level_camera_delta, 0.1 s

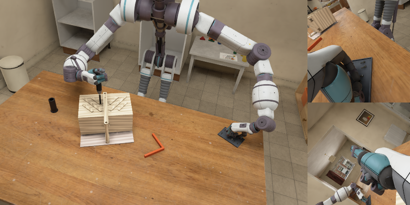R -172 786 1125, 95 -8 31, 30 -8 -95, 0, tips 84 117 98, 32 51 83, 7 44 70. L 614 1147 1031, 0 99 12, 95 4 -31, 0, tips 24 -46 133, 27 -71 135, 8 -54 93. Base. Camera 1150, 6 65 75, 100 -8 0

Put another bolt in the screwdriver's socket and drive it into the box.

R499502499501500498500t499500501i500501496m500505498 L500503500500500500500t500500500i500500500m500499499
